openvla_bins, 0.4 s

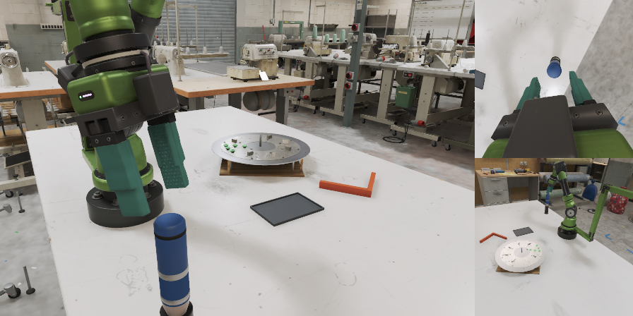R -86 33 363, 22 95 24, -41 31 -85, 60. Camera 401, 1 -94 -35

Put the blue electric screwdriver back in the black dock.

127 125 127 128 128 128 162
